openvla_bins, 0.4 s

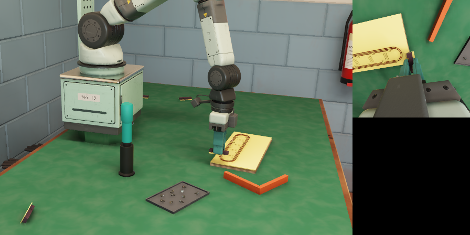R 130 95 1327, -4 95 30, -36 27 -89, 13. Camera 552, 4 -95 -31

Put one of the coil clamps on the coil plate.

149 137 164 127 127 126 22
